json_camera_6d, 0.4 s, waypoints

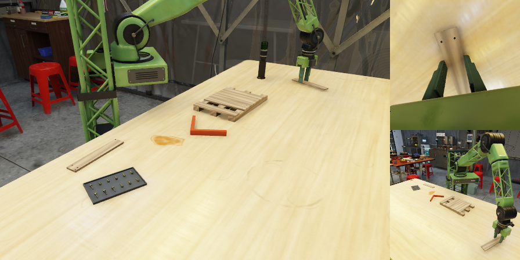R 588 -263 1608, -1 89 46, 83 -25 50, 37. Base. Camera 506, 0 -89 -45
{"arm": {"position": [0.588, -0.263, 1.608], "rotation": [-0.558, -0.384, 0.736, 0.830, -0.248, 0.500], "gripper": 0.037}, "base": [0.000, 0.000, 0.000]}

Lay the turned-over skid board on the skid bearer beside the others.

{"arm": {"position": [0.579, -0.293, 1.580], "rotation": [-0.781, -0.288, 0.555, 0.625, -0.355, 0.695], "gripper": 0.000}, "base": [0.000, 0.000, 0.000]}
